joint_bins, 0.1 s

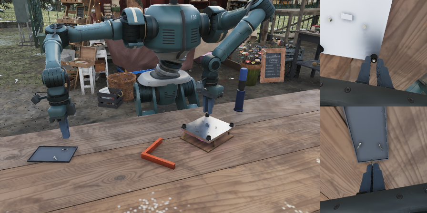R joints 77 85 -94 84 -87 71 105, 389 -552 84, 4 4 -100, -96 29 -2, 2. L joints 110 6 -131 106 -76 51 17, 370 27 80, -2 3 -100, -94 -35 1, 14. Torso joints 375. Base. Camera 1269 -522 557, -86 31 -41, 34 94 0

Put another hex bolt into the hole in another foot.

128 129 129 134 129 127 117 0 130 134 133 128 132 128 125 32 128 128 128 128
